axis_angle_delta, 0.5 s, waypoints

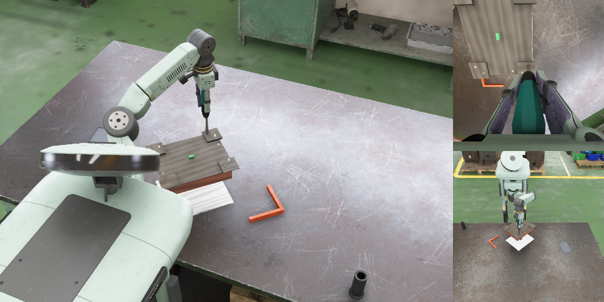R 797 67 333, 1 -1 -100, 74 68 0, 27. Base. Camera -470 -560 1448, 67 29 -69, 39 -92 -1

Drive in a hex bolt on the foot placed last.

position: 0.0 0.0 -0.4; gripper: 0.0
